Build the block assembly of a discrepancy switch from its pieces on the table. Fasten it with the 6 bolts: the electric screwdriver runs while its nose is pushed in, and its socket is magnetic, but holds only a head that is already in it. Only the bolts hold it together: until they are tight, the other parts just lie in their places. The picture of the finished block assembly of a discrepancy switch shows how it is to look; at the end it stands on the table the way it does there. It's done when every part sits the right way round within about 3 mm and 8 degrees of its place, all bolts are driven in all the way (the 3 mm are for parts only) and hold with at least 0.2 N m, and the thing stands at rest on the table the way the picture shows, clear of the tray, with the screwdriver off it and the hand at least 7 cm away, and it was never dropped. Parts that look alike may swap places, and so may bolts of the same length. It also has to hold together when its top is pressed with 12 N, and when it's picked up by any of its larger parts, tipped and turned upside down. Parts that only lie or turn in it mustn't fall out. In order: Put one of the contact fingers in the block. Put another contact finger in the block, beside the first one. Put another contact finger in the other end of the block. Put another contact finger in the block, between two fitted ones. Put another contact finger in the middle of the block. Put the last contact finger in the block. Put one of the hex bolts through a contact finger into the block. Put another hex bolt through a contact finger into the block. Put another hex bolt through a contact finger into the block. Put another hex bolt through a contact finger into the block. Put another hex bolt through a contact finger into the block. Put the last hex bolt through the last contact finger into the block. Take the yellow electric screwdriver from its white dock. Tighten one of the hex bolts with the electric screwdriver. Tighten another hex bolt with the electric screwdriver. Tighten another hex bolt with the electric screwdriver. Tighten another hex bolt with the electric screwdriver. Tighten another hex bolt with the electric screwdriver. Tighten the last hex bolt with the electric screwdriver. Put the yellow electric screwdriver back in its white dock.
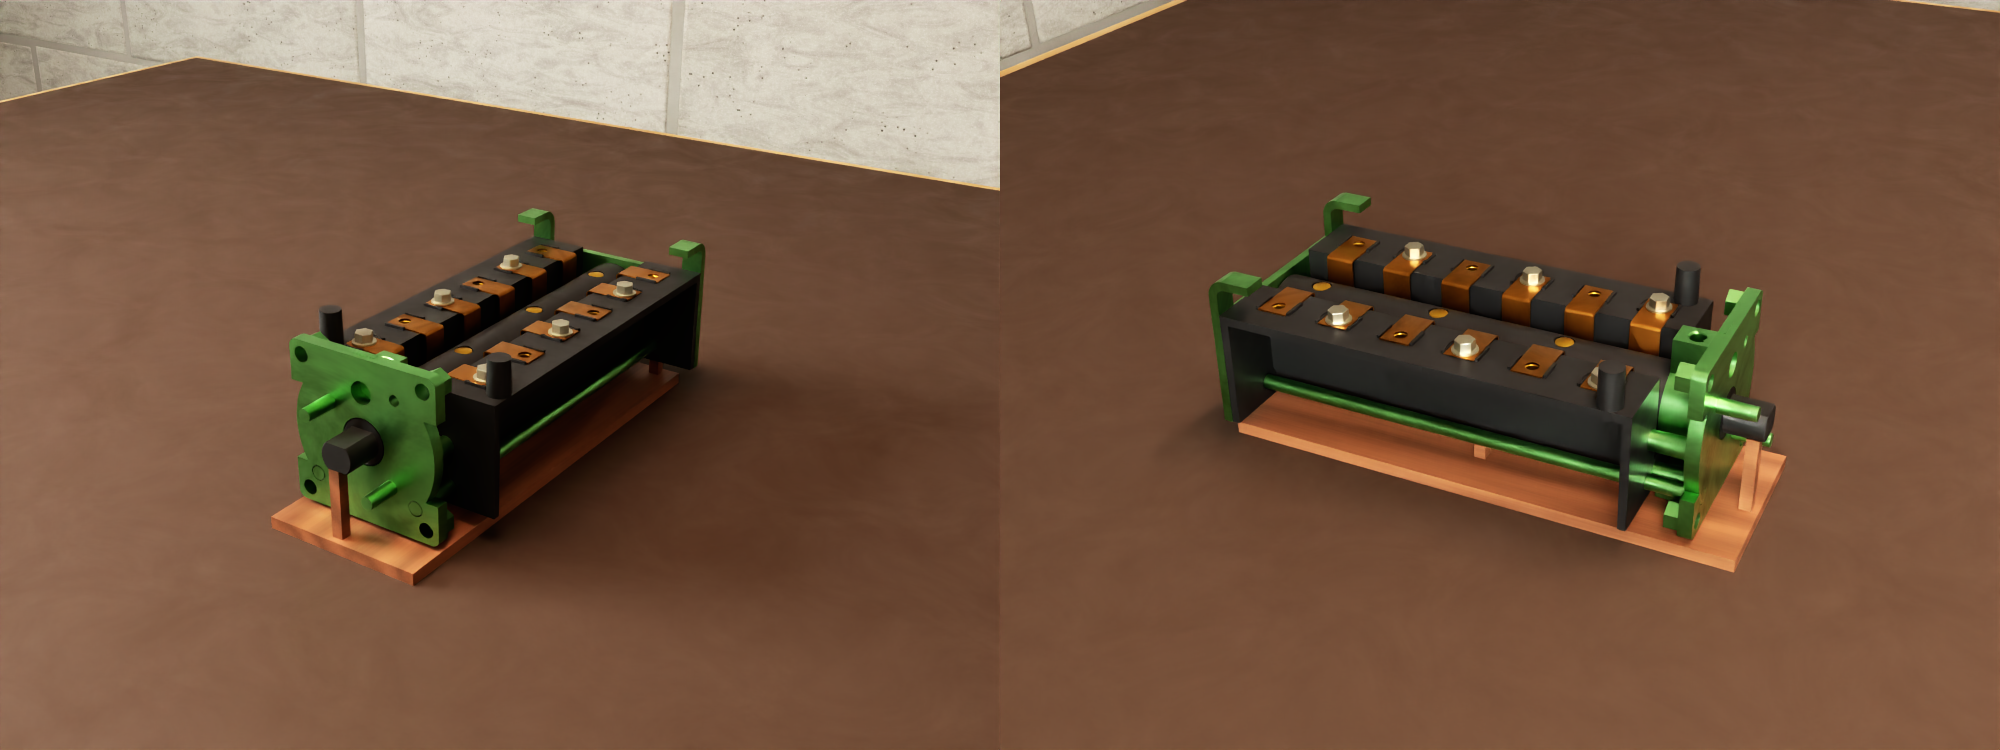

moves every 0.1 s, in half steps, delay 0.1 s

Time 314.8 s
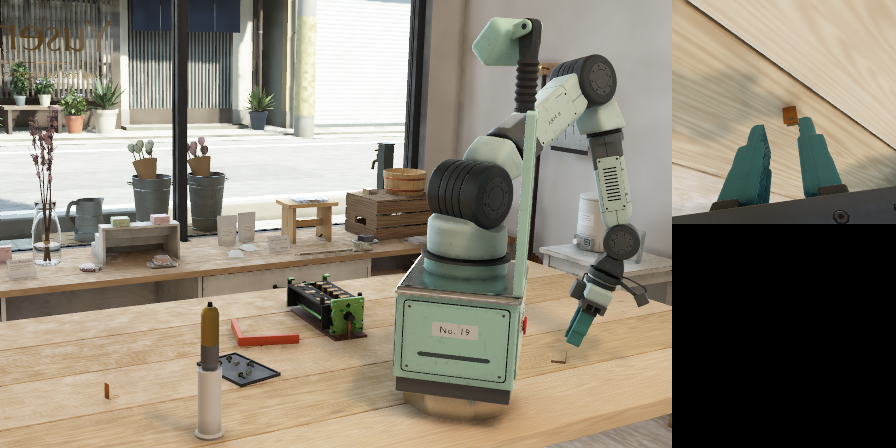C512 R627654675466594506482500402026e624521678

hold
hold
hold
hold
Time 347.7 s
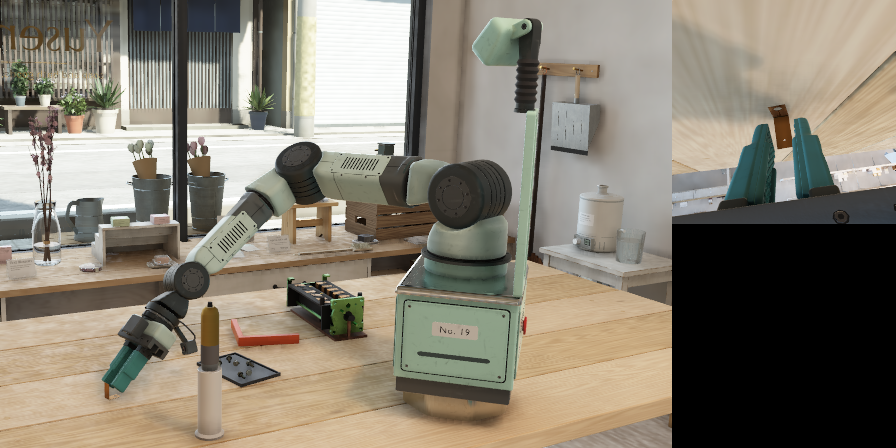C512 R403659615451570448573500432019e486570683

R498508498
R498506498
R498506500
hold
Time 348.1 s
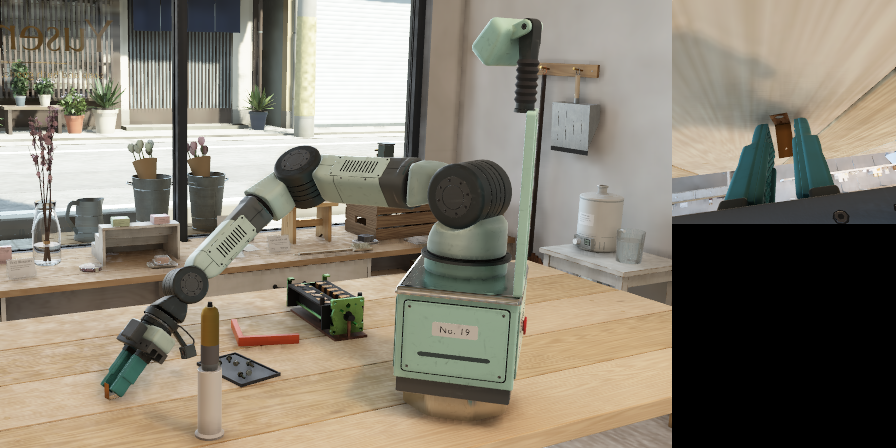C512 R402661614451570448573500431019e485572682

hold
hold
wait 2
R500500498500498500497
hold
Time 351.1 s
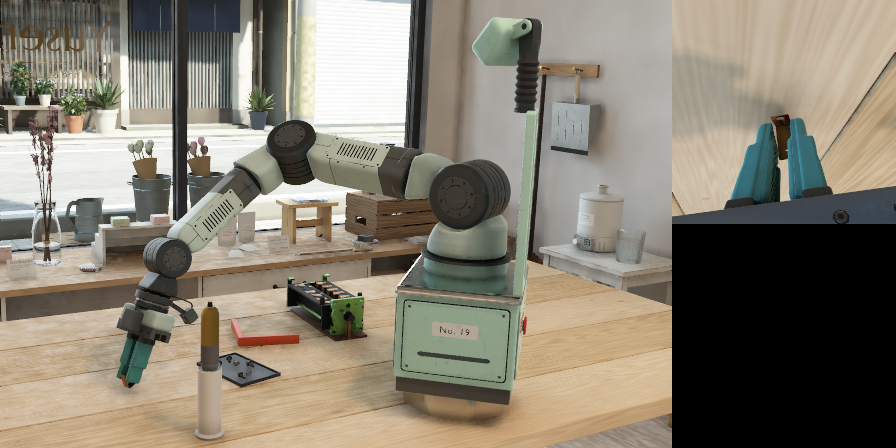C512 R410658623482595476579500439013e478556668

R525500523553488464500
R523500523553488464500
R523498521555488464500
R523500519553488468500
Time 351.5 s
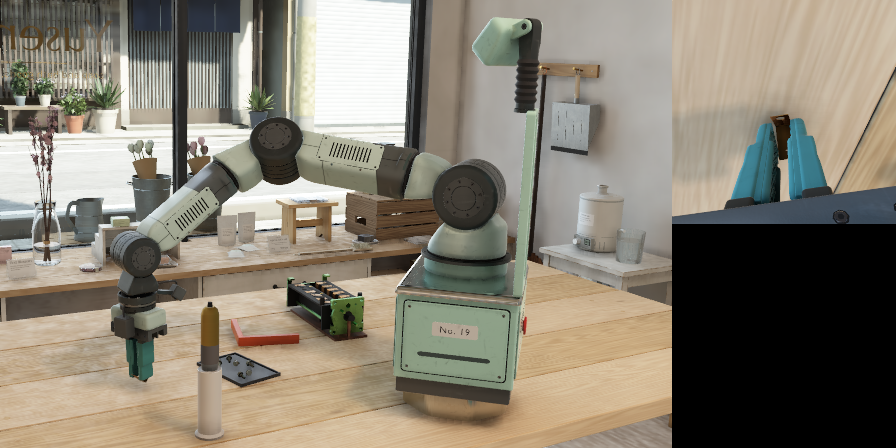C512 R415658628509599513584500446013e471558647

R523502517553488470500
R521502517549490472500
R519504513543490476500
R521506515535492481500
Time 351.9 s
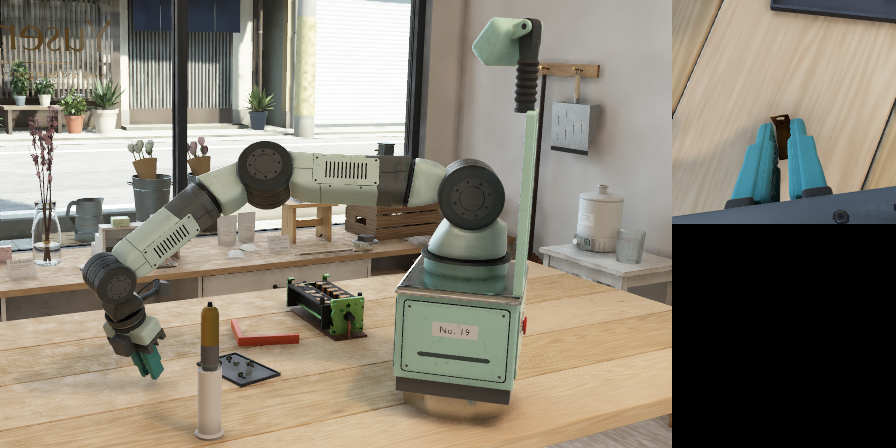C512 R419658632526583549588500453013e469569628

R525506517528494487500
R519510513518496493500
R510516506
R504514502502500498500
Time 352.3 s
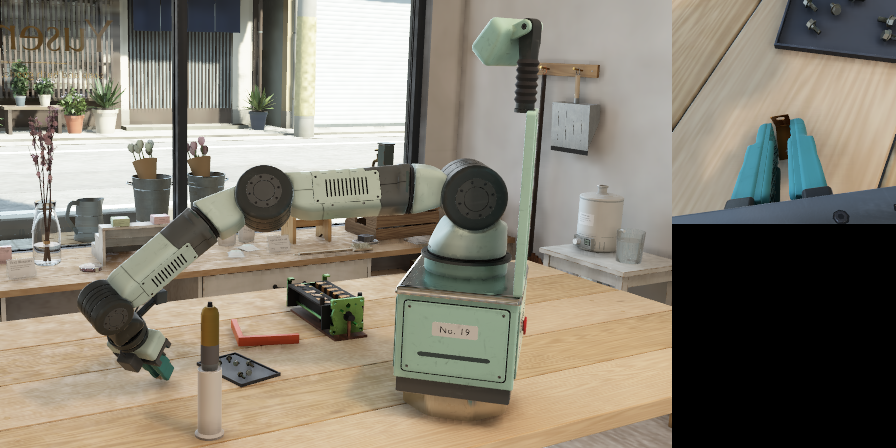C512 R423660635530571563590500457013e469574623

R500506500500500500509
R500502500500500500500
hold
hold
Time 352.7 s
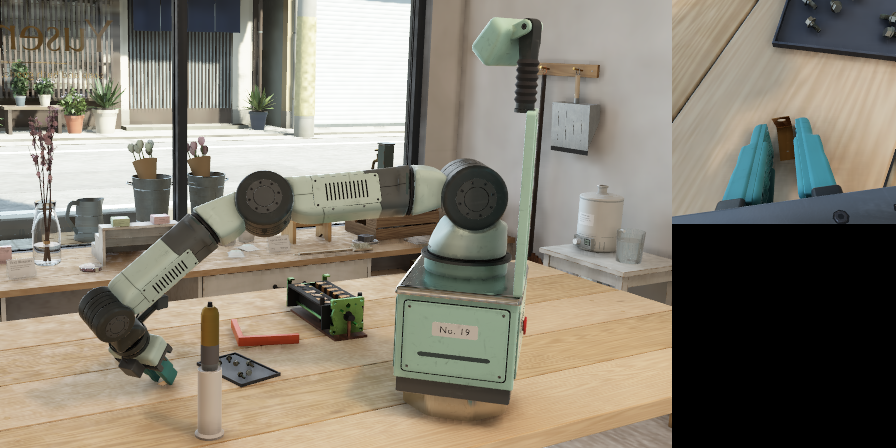C512 R423661635531571563590500457022e470576623

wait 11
R500496500
R498484496
R496470492498500502504
R494466492486500507500e497448534
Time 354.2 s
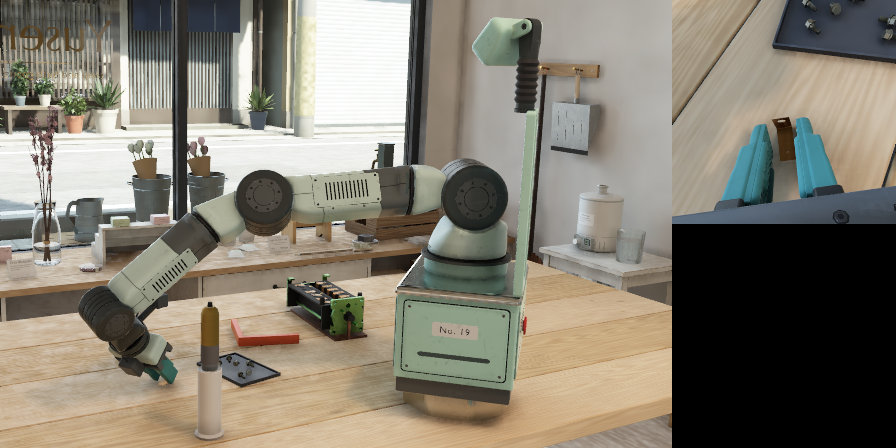C512 R423659634530571563590500457022e469572623

R496468498472500513500
R500478506459500520500
R504488510447500524500
R507494514441502526500
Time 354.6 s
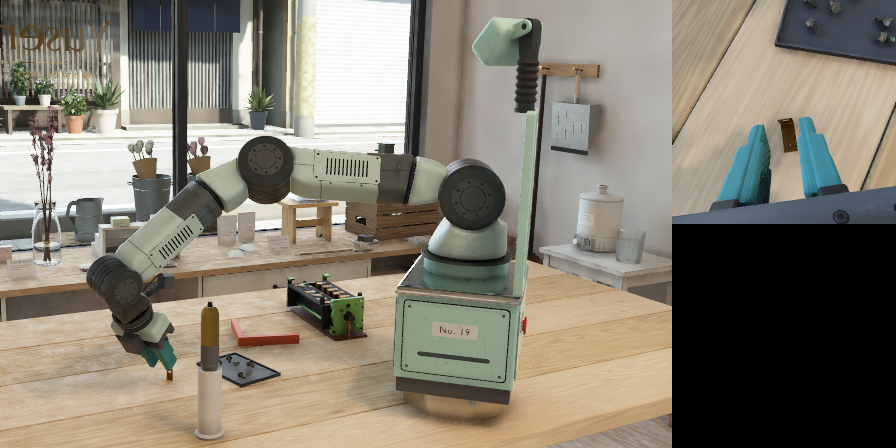C512 R423654634521587545590500457026e471554642

R507498516439502528500
R509500514441500528500e554466638
R508500512443500526500
R504502510449500524500
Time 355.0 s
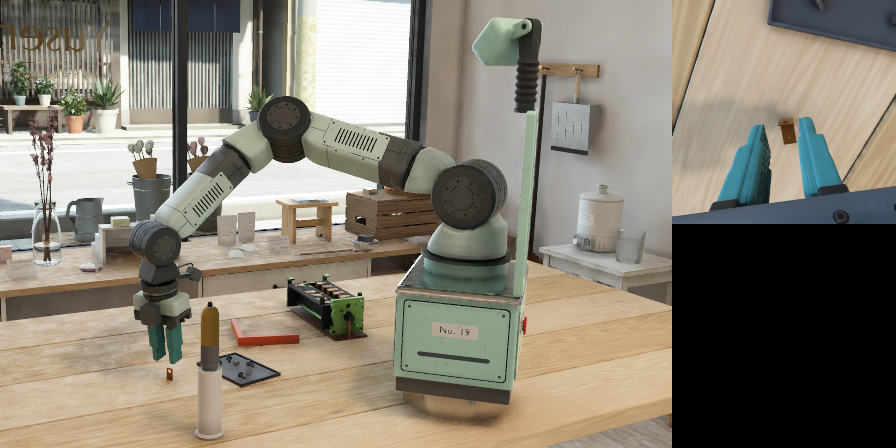C512 R425653637502600504590500457026e482545670

R504502512455500522500
R504502510465500517500
R504504510472502513500
R504512508482500507500
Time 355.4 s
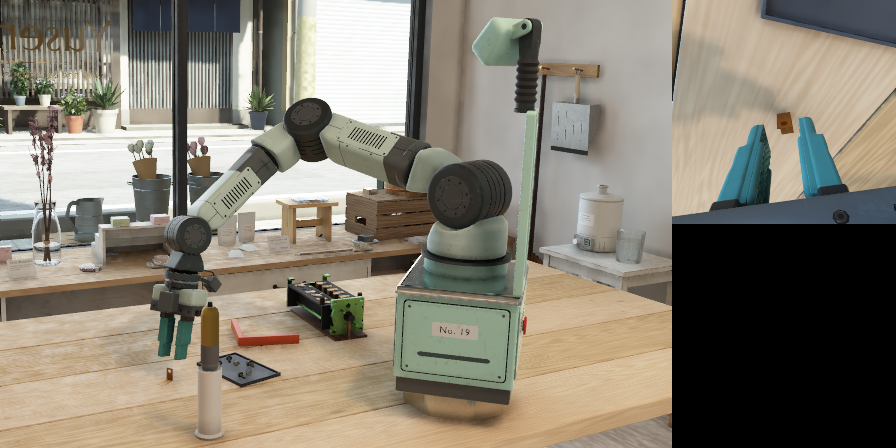C512 R426653639487596474590500457026e492550688

R504516504492500502500
R502512502
hold
hold
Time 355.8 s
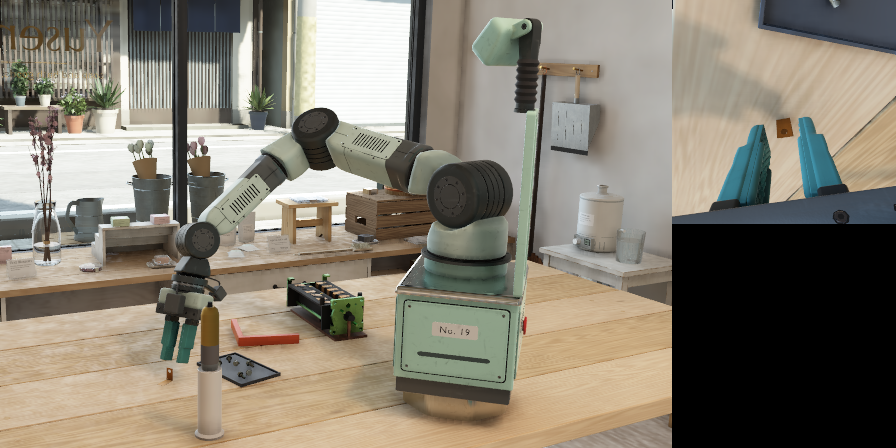C512 R426656640485594469590499456026e493553690

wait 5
R500504498500500500493
R498510498
R498516498
R498516500
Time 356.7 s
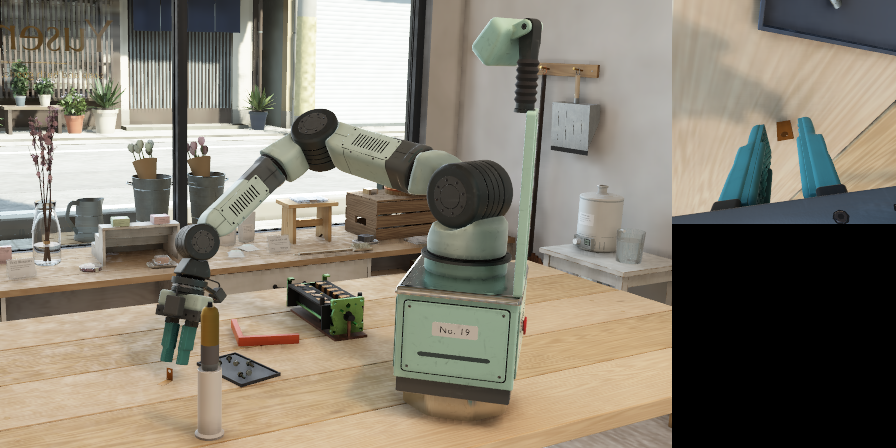C512 R426657640486594469590499456019e492554690

R498514500
R500514500
R500512500500502502500
R500510500
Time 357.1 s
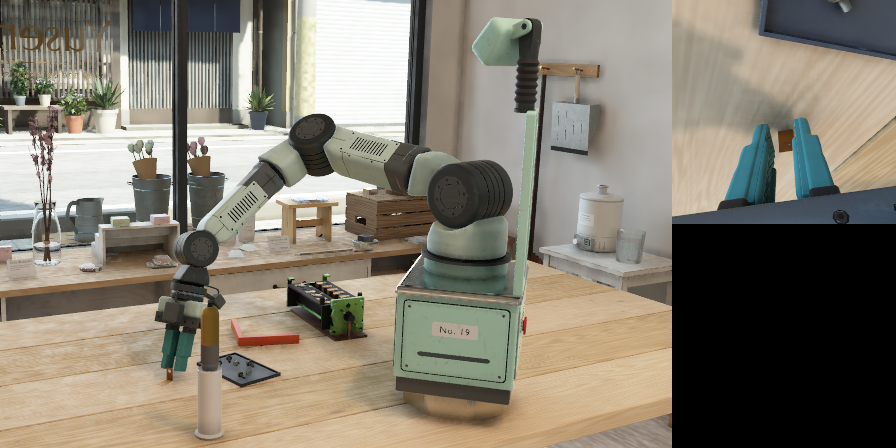C512 R426660640485594469590500456019e492556689

R500508500
R500508500
R500506500
hold
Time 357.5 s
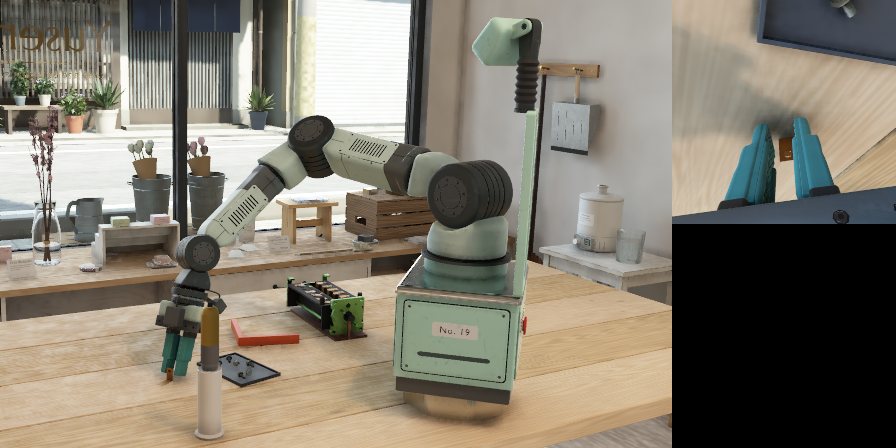C512 R426662640485594469590500456019e491557689

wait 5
R500500498
hold
hold
hold
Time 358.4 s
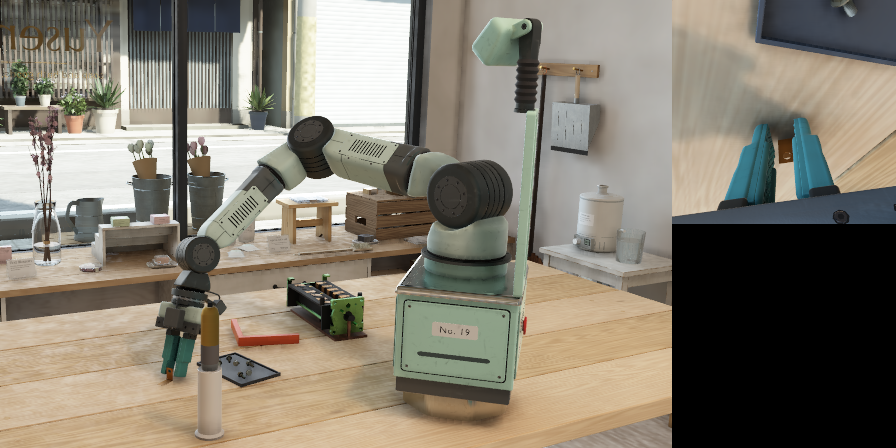C512 R426662640485594469590500456019e491557689

hold
hold
hold
R500500500500500500497
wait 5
R500500500500500500497
hold
R500500500500500500497
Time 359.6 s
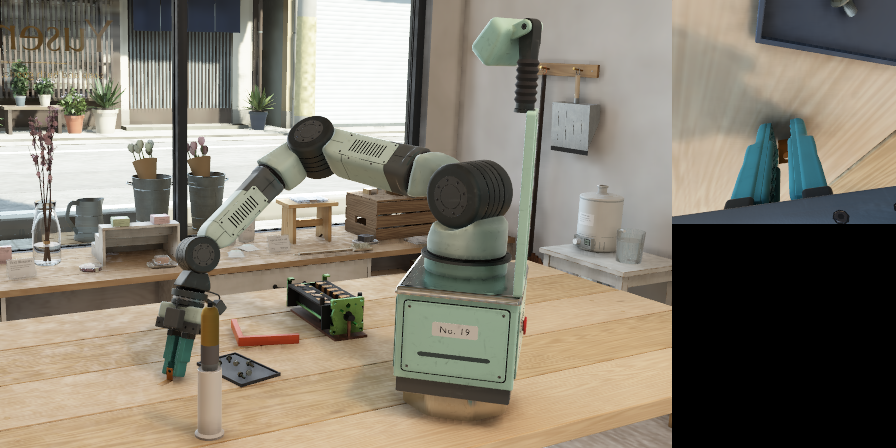C512 R426662640485594469590500456013e491557689

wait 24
R498492500e504500504
R498478502
R501464514
R505454532500502498500
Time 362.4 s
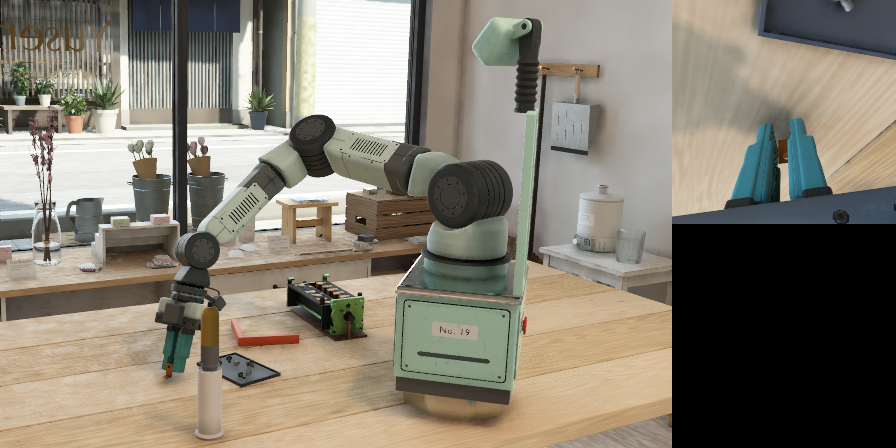C512 R426658641484594469590500456013e493555690

R508444550500504498500
R510436560500506500500
R513436570500510500500
R519440581500514500500e558464538
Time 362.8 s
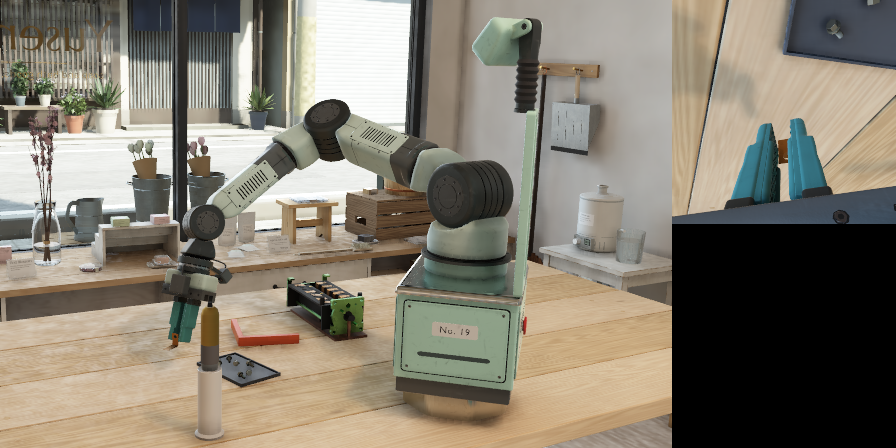C512 R428645653483594470587500451013e502546697

R523446587500516500500
R526454591500518500500
R528464595506518496500
R534478601514518487500e534470511
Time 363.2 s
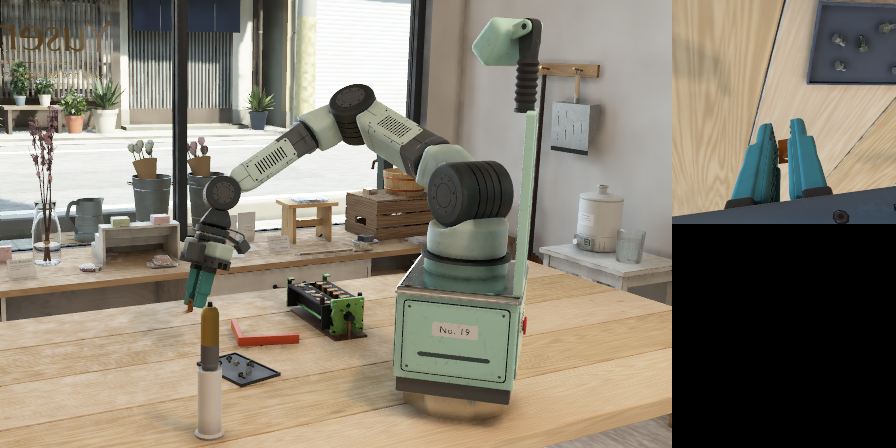C512 R433635673481595474580500440013e514539703

R540488602523518479500
R546492598535520469500
R548492590542518460500
R550490590544518456500e454476454
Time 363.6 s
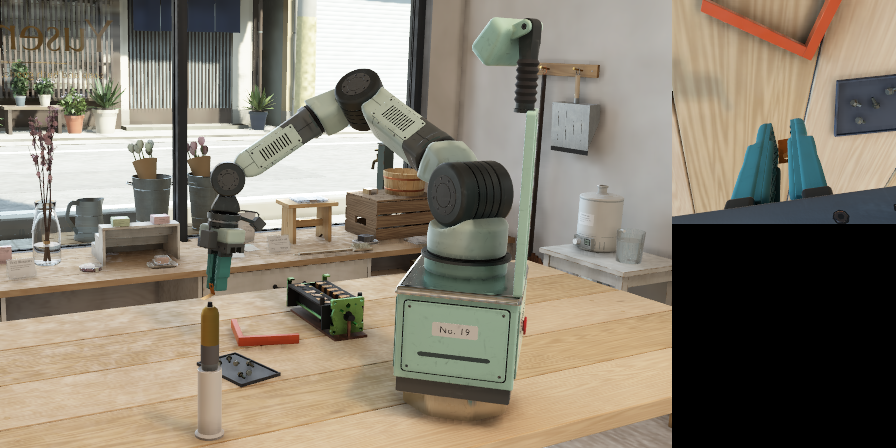C512 R443633694500600498571499429013e512530698

R551492586542518456500
R557492584542518452500
R559492578540516450500
R561494574538516450500
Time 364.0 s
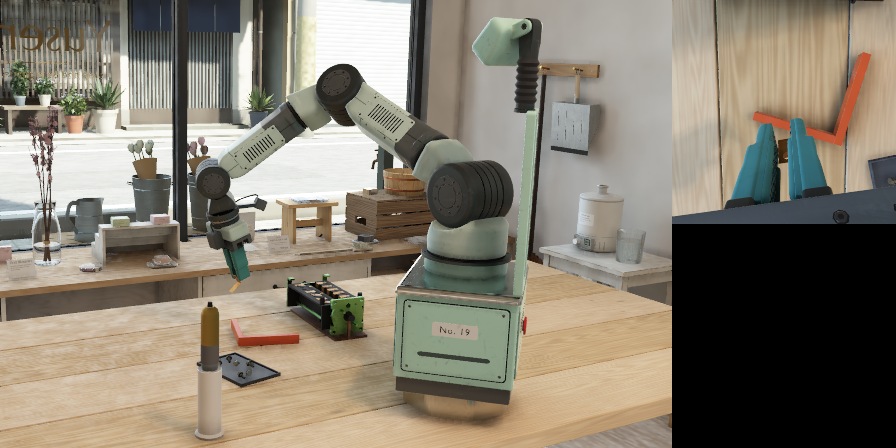C512 R455631712534591525561499421013e503531690

R563494574538518448500e451554480
R565498573536518447500
R565502569532516449500
R567508565532514447500
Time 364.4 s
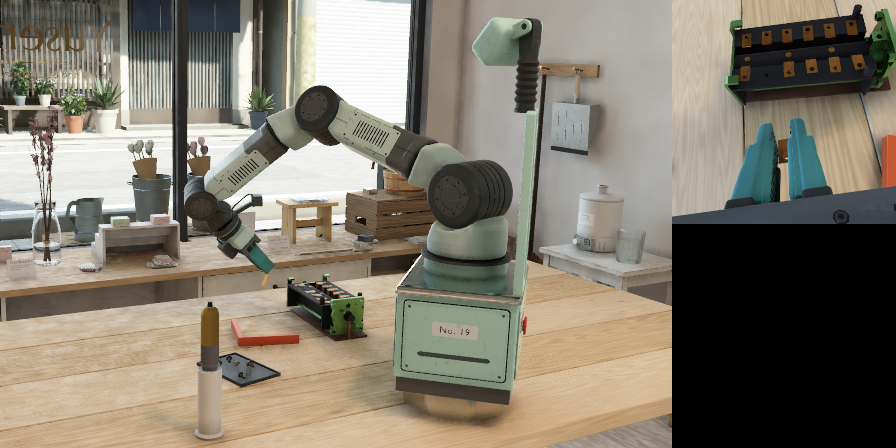C512 R469630728567564538550500413013e493545687

R564510559526510453500
R564512553519506463500
R558510544513504477500
R547510532508502488500
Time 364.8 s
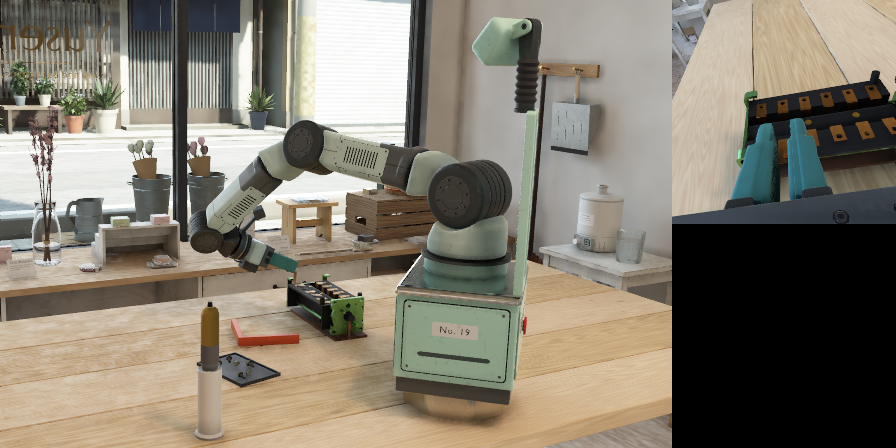C512 R482632739583538541544500410013e490558688

R535512523e515510517
R519514513502500498500
R508512506
hold
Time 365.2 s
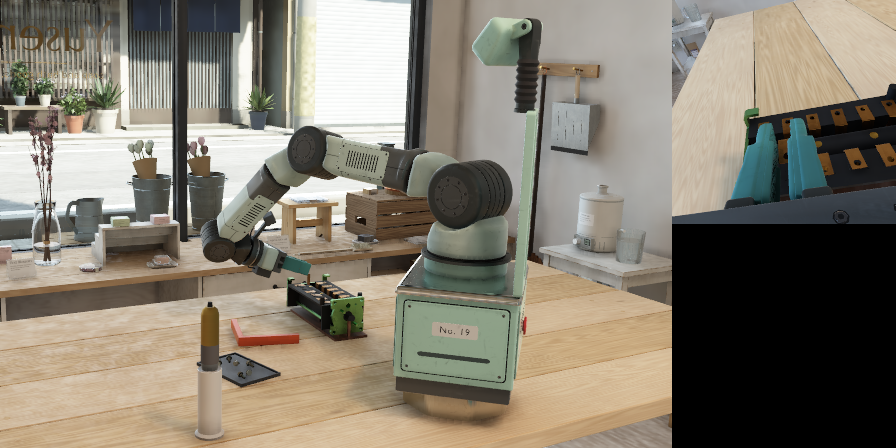C512 R487635743584535541544500410013e492560691

R500502500
hold
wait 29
R500502500
R500508500500500498500
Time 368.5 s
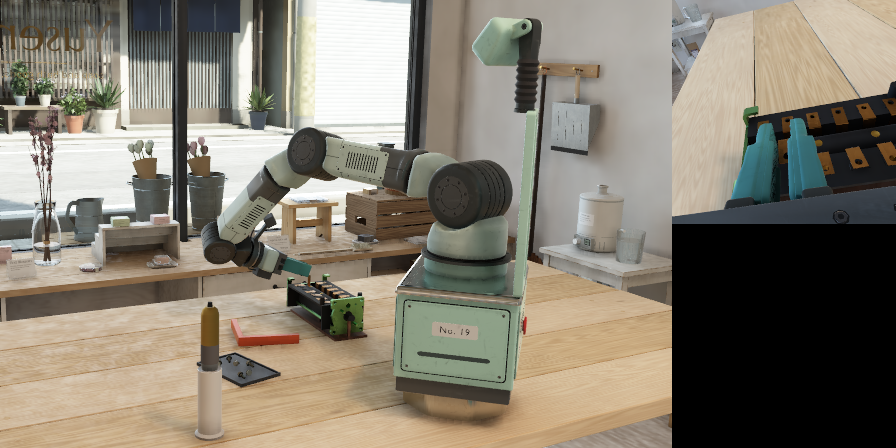C512 R487635743584535541544501410013e492561691

R500516500502500496500
R500518498502500496500
R500520498
R500518500
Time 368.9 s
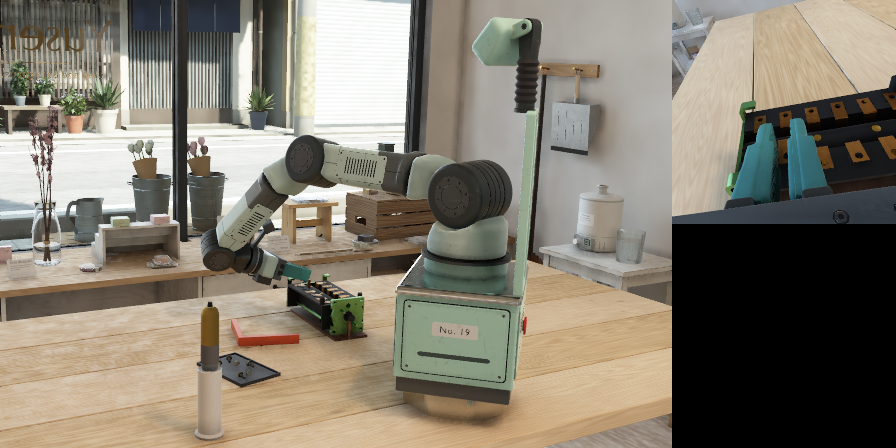C512 R487639742585532541544500410013e491565690

R500516500
R500514500
R500512500
R500510500
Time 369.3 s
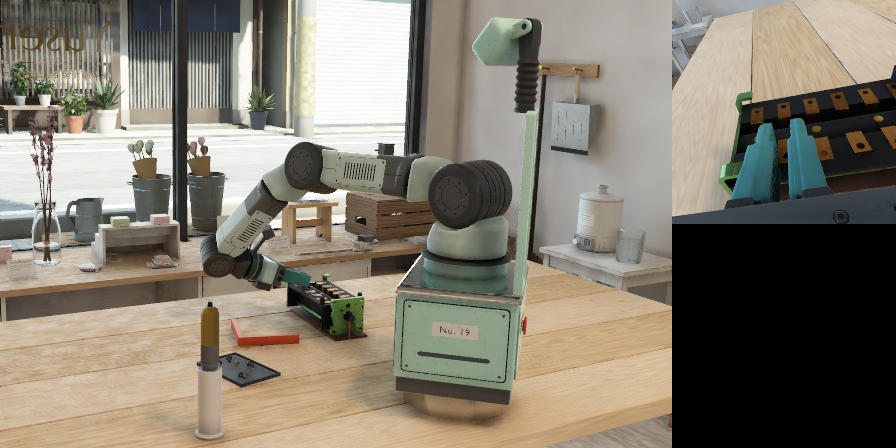C512 R487642742585532541544500410013e491568690

R500506500
hold
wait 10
R502500502
hold
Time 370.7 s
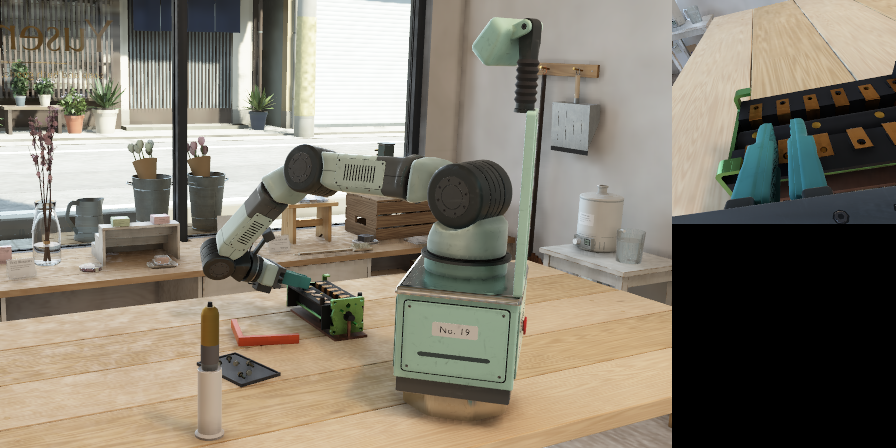C512 R487643743585532541544500410013e491569690

R502500502
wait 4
R500500500500500500506
hold
hold
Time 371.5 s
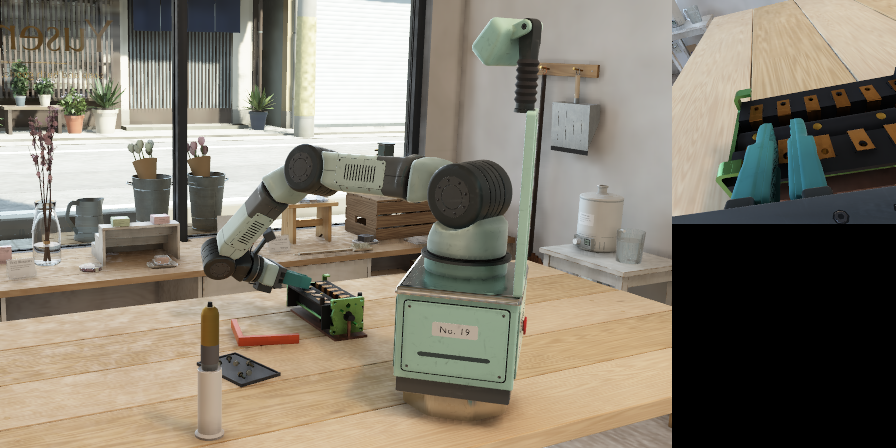C512 R488643743585532541544500410018e491569690

hold
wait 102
R500498500500500500505
R500486500
R498472498500502502500
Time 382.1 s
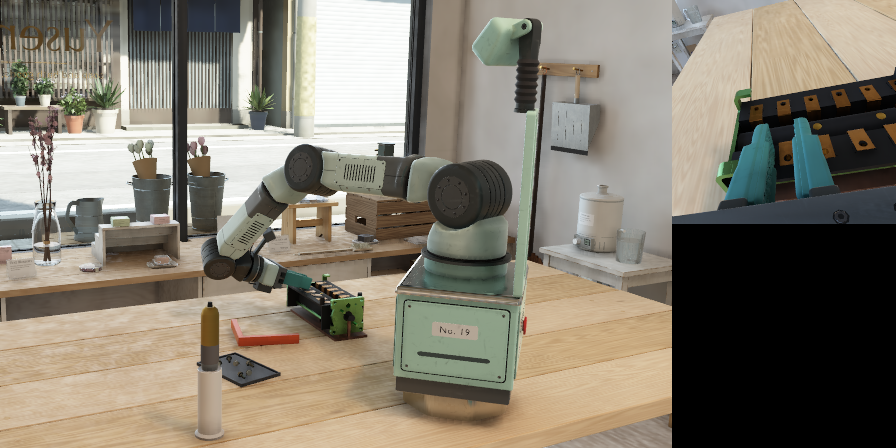C512 R488642743585532541544500410024e491568690

R481476477496508506500
R462484453493514514500
R456496442489526528500
R458502442488538539500e515478515
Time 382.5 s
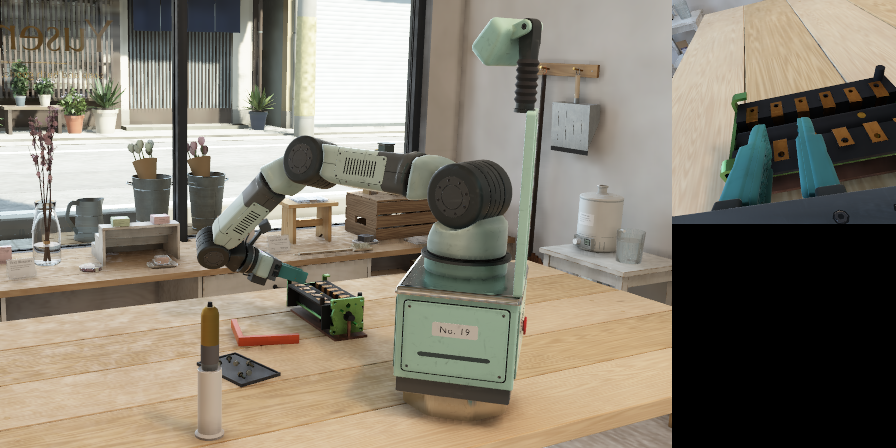C512 R482638736585541534537500407024e490563689

R464506445490544542500
R470506447494548542500
R472504449498550542500
R474506447500550540500
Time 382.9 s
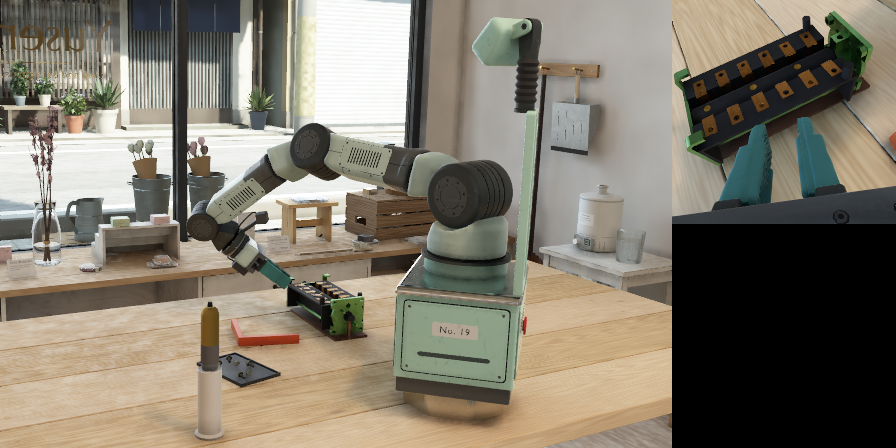C512 R475639724574567504504501400024e496556694

R476506445504550540500
R476508445508550542500e555434530
R476508445512550542500
R478508443514550539500
